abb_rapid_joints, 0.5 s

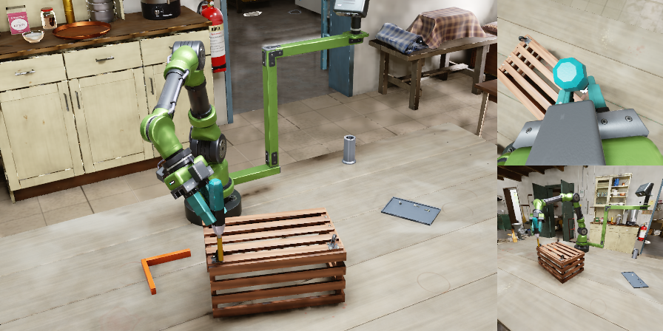R joints 42 12 7 96 17 73 -102, 432 -156 274, 51 33 -80, 53 -85 -1, 29. Camera 1514 -548 981, -81 36 -46, 42 90 -4
MoveAbsJ [41.7,11.6,7.4,96.0,17.1,72.9,-101.8], vmax, fine, tool0;
g_MoveTo 29.3;

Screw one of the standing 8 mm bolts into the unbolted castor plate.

MoveAbsJ [41.6,11.8,7.4,96.7,17.3,71.8,-102.0], vmax, fine, tool0;
g_MoveTo 0.0;
